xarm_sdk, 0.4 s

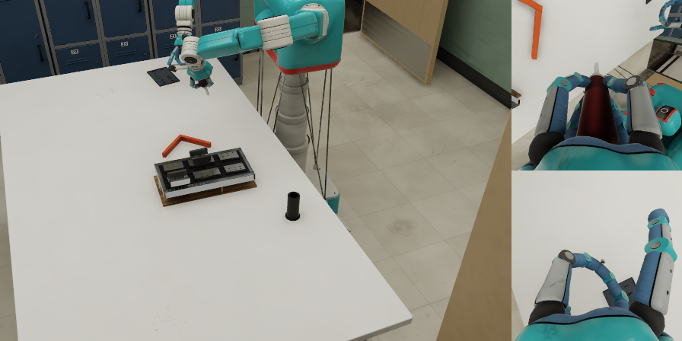R 438 -136 121, 17 52 -84, 62 -71 -32, 0, tips 0 -3 110, 84 0 117, 0 6 111, -84 0 118. L 429 231 247, -23 -53 -82, 55 -76 34, 26, tips 0 21 122, 21 0 122, 0 -19 122, -19 0 122. Base. Camera 754 2011 1233, -22 -76 -61, -96 28 1
right.set_servo_cartesian([438.2, -135.9, 120.5, -158.9, -26.4, 31.3])
right.set_gripper_position(0)
right.move_thumb(0.0, -3.5, 110.4)
right.move_index(84.2, 0.0, 117.2)
right.move_middle(0.0, 5.7, 110.8)
right.move_ring(-84.0, 0.0, 117.7)
left.set_servo_cartesian([428.7, 231.0, 246.8, 157.5, 28.0, 24.8])
left.set_gripper_position(178)
left.move_thumb(0.0, 21.0, 122.3)
left.move_index(20.6, 0.0, 122.3)
left.move_middle(0.0, -18.8, 122.0)
left.move_ring(-18.9, 0.0, 121.9)
base.move(0.0, 0.0, 0.0)

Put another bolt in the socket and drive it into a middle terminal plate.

right.set_servo_cartesian([421.2, -83.3, 128.0, -158.5, -37.8, 39.8])
right.move_thumb(0.0, -2.4, 109.6)
right.move_index(83.6, 0.0, 117.0)
right.move_middle(0.0, 0.5, 105.9)
right.move_ring(-83.6, 0.0, 118.1)
left.set_servo_cartesian([421.7, 154.6, 244.7, 150.2, 35.0, 20.9])
left.set_gripper_position(77)
left.move_thumb(2.0, -9.0, 102.2)
left.move_index(-19.4, 8.0, 88.3)
left.move_middle(11.0, 10.2, 103.0)
left.move_ring(10.1, 11.0, 103.7)
base.move(0.2, 0.0, 0.0)
